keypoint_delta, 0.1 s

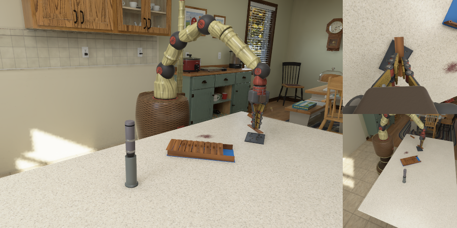R 449 380 1199, 1 100 0, -99 1 -13, 7. Base. Camera 474, 0 27 96, 100 -2 0

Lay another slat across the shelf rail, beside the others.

R461500461493500497501499502
